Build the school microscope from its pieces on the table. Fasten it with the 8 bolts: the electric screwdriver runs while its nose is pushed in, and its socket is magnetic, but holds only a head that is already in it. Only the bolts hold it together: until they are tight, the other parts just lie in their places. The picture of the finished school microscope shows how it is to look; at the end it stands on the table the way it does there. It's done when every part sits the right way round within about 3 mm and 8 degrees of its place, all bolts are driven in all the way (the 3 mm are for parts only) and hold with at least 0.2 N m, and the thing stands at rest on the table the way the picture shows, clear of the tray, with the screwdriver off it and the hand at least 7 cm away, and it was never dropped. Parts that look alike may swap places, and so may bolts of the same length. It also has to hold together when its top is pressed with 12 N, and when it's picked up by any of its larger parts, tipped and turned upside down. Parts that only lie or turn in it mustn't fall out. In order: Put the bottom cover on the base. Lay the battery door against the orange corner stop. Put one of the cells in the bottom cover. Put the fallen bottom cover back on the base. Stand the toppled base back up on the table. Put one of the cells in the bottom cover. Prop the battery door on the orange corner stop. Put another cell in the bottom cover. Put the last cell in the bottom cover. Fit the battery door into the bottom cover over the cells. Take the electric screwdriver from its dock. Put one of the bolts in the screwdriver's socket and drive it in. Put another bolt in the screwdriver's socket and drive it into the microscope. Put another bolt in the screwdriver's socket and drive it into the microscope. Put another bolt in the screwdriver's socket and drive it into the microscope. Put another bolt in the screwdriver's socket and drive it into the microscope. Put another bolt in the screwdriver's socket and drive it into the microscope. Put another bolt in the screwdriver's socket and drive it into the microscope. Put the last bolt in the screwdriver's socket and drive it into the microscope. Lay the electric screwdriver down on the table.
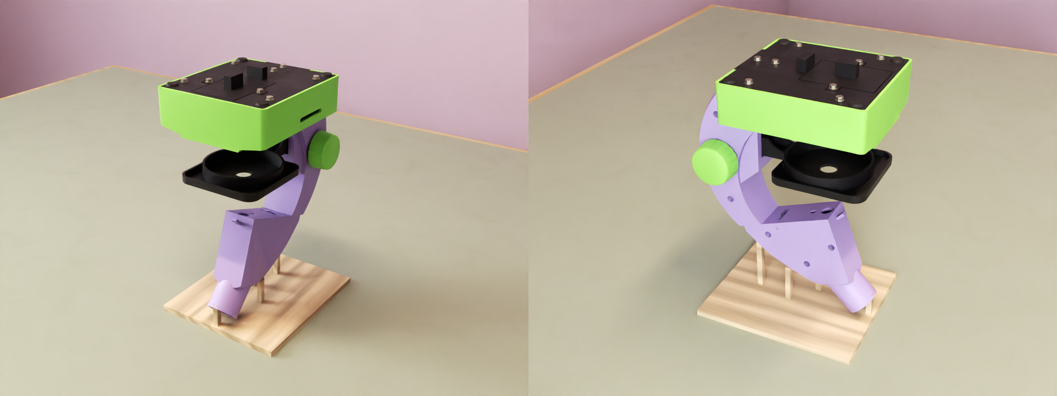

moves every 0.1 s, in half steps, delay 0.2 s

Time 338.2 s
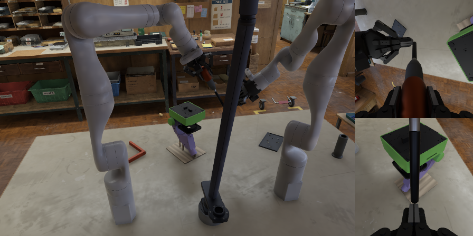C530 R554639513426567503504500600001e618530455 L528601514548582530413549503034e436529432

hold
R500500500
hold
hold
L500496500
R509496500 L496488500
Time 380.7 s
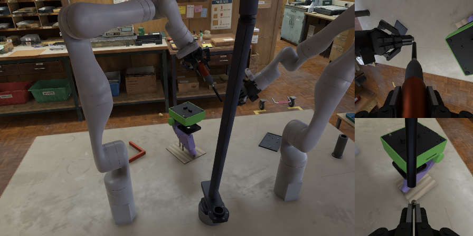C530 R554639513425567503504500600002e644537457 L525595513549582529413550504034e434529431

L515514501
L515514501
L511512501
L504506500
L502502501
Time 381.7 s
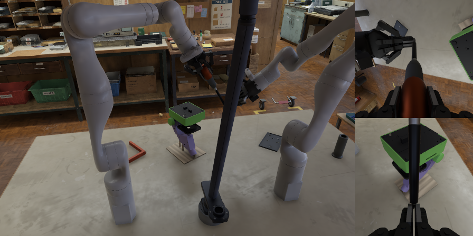C530 R554639513425567503504500600002e644537457 L528599514549582529414550504034e433530435

L504498497
L505498498
hold
L504500502
L501500503
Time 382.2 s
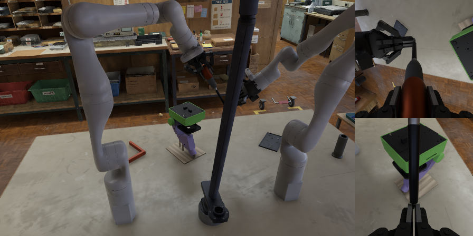C530 R554639513426567503504500600002e644537457 L529599513548583529413549504034e434530435

L499502502
L501504498499500497500
L504504497
L504504497
hold
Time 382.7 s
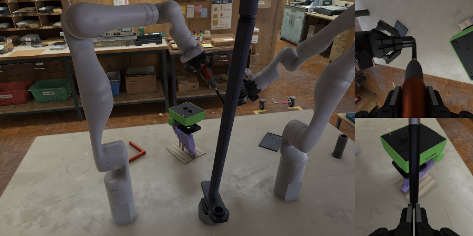C530 R554639513426567503504500600002e644537457 L529599514549582529414550503034e434530435

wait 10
L503504499
L505506498
L505508498
L505510498
hold
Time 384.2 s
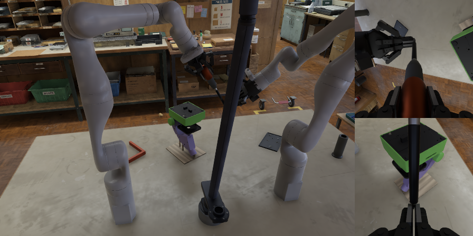C530 R554639513426567503504500600002e644537457 L529600514549582529413550503034e434530435

hold
L503500499
L500496500
L500496500
hold
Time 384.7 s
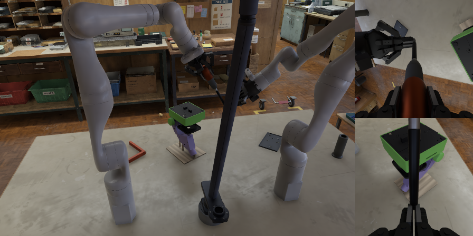C530 R554639513426567503504500600002e644537457 L529600514549582529413550503034e434530436

hold
hold
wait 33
R497500501500500500514
R497500501500500500505
R500500500
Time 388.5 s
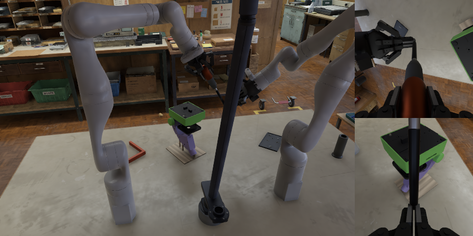C530 R554639513426567503504500600002e644537457 L529600514549582529413550503034e434530435

hold
hold
hold
hold
hold
R504498500 L496494500
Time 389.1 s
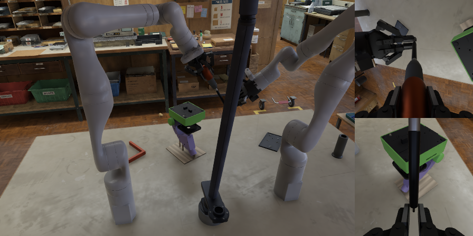C530 R554639513425567503504500600011e644537457 L529600514549582529414550504034e434530435

R516496500 L491486500
R533498502499502497503 L482474509500500504500
R555508507495506493503 L466462521501500514500
R566520512491508486503 L454458535503500524500
R565532519489510483497 L451466542504500531500
R560542518486512479500 L454476544502498535500
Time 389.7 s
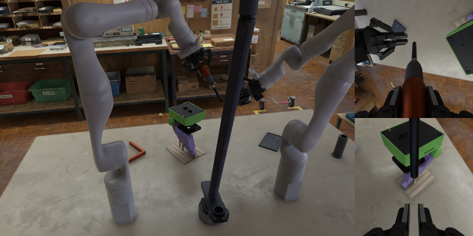C530 R563639514428569503507502600015e643536453 L523594516543585529410544504034e434530438

R561552521485516476500 L459484544503498538500
R568560525485518472500 L460494542503500542500
R576564527485520469500 L469506533503500538500e556518552
R581564527485522469500 L483518518501500528500
R581564527487522468500 L495516504502500517500
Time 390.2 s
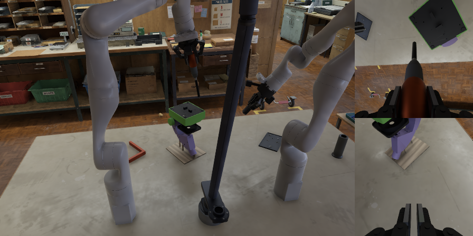C530 R580653519444583502522512597008e640536460 L512589527512594531401511505034e444535457

R582566525490522468500 L500508500
R580564529490524468500 L500500500
R577564530490524468500
R574564528493524467500
R568564525496524469500
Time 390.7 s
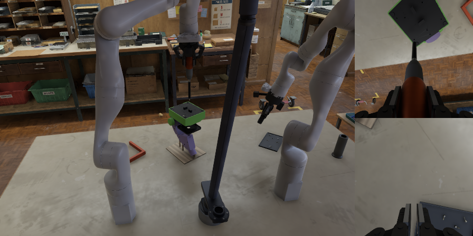C530 R602671527469595501546514588008e637538474 L510592529502595532400501504034e447536459

R553566519498524470500
R533568511497520471500
R516560504499516477500
R506542501501512485500
R500522500500506491500
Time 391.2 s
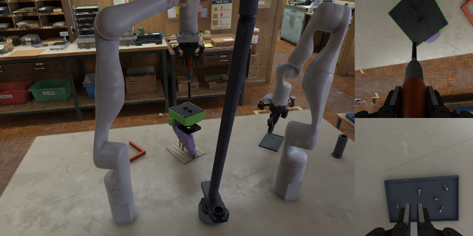C530 R617689532494600499565504576008e628543491 L510592529502595532400501504034e447536459

R498508499500502496500
hold
hold
hold
hold
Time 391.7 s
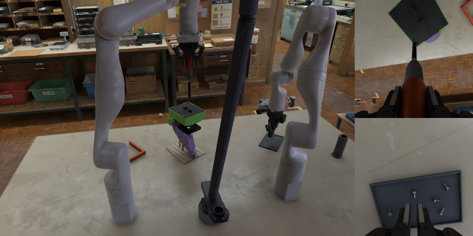C530 R617693532499600500569501573008e625544494 L510592529502595532400501504034e447536459

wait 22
R500504500500498500500 L500502500
R500516500500496500500 L501512498
R500528500500494500500 L501520498
R502534501500494500500 L500520500
R502532501501494498500 L499514502
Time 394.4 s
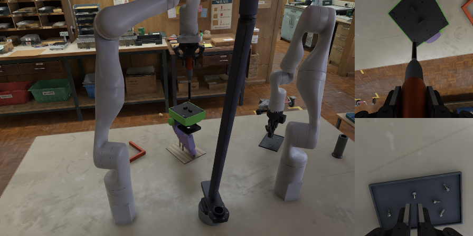C530 R617695532500600500567500574008e625546497 L510594529502595531400501504034e446536458

R502524501 L501506503
R499512502
R499504502500500500500 L499500497
R499504502500500500495
L500500496
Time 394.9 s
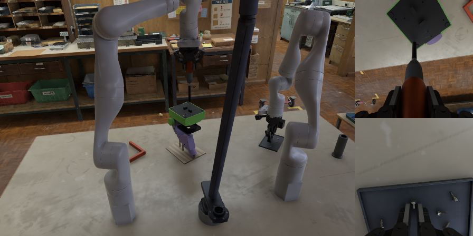C530 R617701532500600500565500576008e625549502 L510597529502595532400501504034e446536458

hold
L503498499
hold
L501498503
L499498502
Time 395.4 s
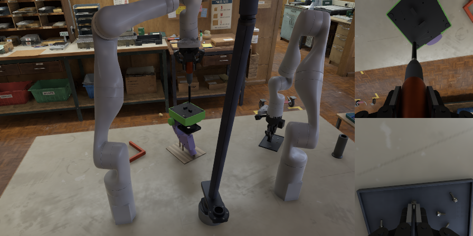C530 R617701532500600500565500576002e624549502 L511597529502595532400501504034e446536458

L498500499
L496502498
L499502497
L501502498
hold
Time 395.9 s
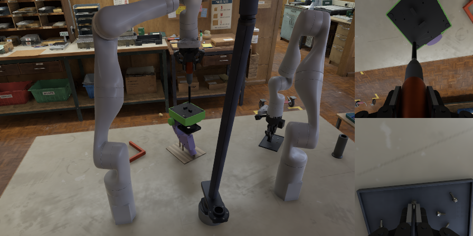C530 R617701532500600500565500576002e625549502 L510597529502595532400501504034e446535457

hold
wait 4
R501498498 L500500500
R501486498 L500504500
R496464498 L500508500
R488438498 L500508500
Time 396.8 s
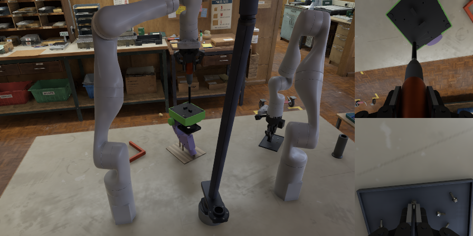C530 R617701532500600500565500576002e625548501 L511598528502595532400501504034e446536458

R475428491499496506500 L500512500
R458432485500486518500 L500514500
R448440479501480528500 L500514500497500501500
R438436476504476531500 L499514502
R430432474504476531500
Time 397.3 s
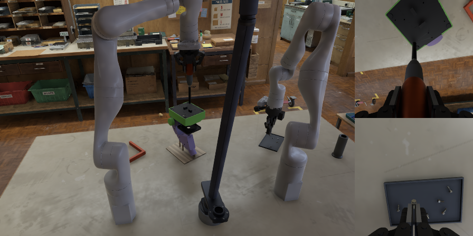C530 R610685529493600501559504580002e628539483 L511599528502595532400501504034e446535458

R424430473505476532500
R425432471506476535500
R423428470509476534500
R421422469509478534500 L500514500
R418420470509478534500
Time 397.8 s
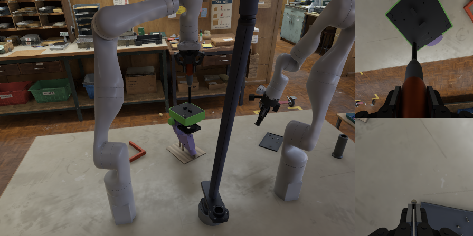C530 R591666522466594502538512592002e634535465 L511599529502595532400501504034e446536458

R419424473512478533500e517498455 L500514500
R420426476513478534500 L498514499
R421428478514480533500
R420446485515482531500 L500516500
R422468490515484528500
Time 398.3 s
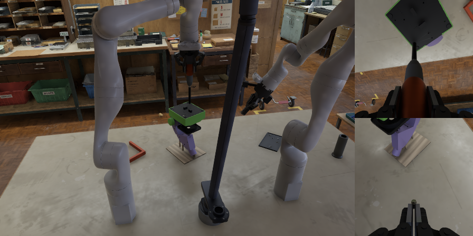C530 R570645515440580503516508598002e635533452 L511600528502595532400501504034e446535458

R439484495510490524500
R458492498506494514500 L499516502
R479496500504498509500
R493500501 L498516499496500498500
L500518500
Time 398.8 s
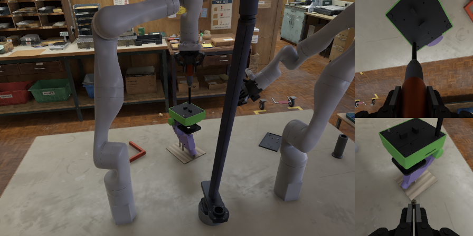C530 R554639513426568503504500600002e644537457 L511600529502595532400500504034e446536458

hold
hold
L500518500
L500520500
hold
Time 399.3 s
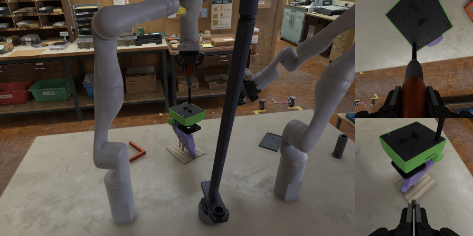C530 R554639513426567503505500600002e645537457 L511600529502595532400501504034e446536458

hold
L500522500
hold
hold
hold
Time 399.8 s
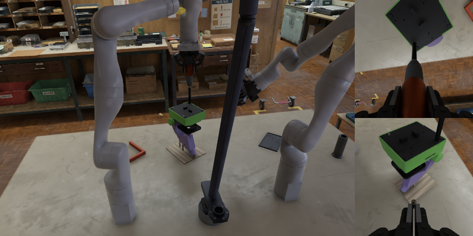C530 R554639513426567503505500600002e645537457 L511600529502595532400501504034e445535457

hold
hold
hold
hold
hold
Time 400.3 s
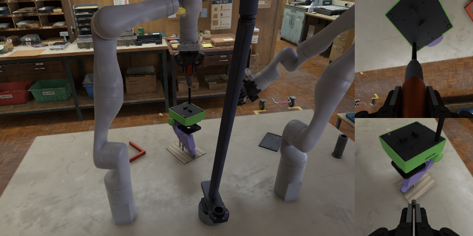C530 R554639513426567503505500600002e645537457 L510600529502595532400501504034e445535457

hold
hold
hold
hold
hold
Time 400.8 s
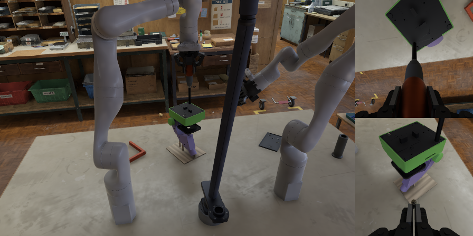C530 R554639513426567503505500600002e645537457 L510600529502595532400501504034e445535458

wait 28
L500518500
L500512500497498501500
L502504501497496501500
L502500501497496501500
L500498500498494499500
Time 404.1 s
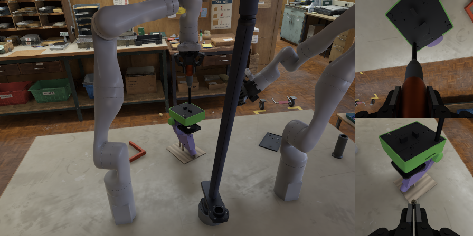C530 R554639513426567503505500600002e645537457 L511600529501595532400501502034e446536458

L501496498500496500500
L501492498
L500482500
L501470498499500497500
L511462483499500488500
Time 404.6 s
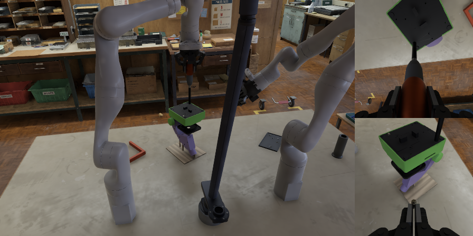C530 R554639513426567503505500600002e645537457 L511598529501595532400501500034e447536458

L520458470502502479500
L529466459503502470500
L534484453501502464500
L538498454499504463500
L536504462499504463500
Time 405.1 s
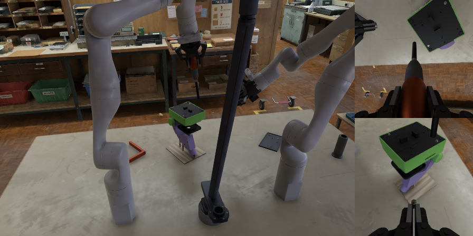C530 R554639513426567503505500600002e645537457 L517590520521592532402522501034e440532446

L533514472498504465500e475490437
L527518483498504470500
L521518491497502476500
L511512497499500486500
L502506501
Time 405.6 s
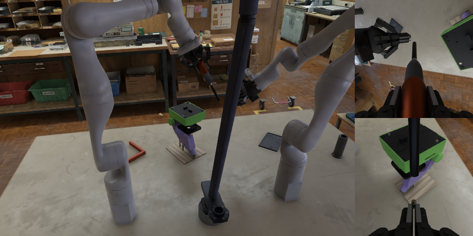C530 R554639513426567503505500600002e645537457 L525594513547583530413548504034e435529431

hold
hold
L499500502
hold
hold
hold
